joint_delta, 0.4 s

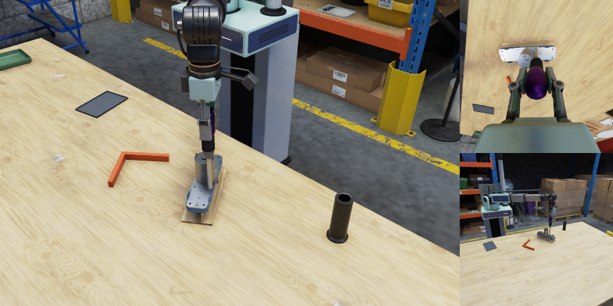R joints -42 96 146 146 1 -96 99, 597 507 222, -2 1 -100, 83 55 -1, 34. Torso joints 640. Base. Camera 1174 1113 753, -59 -56 -58, -68 73 0

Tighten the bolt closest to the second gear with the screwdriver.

R501496500500502502500466 B500500500
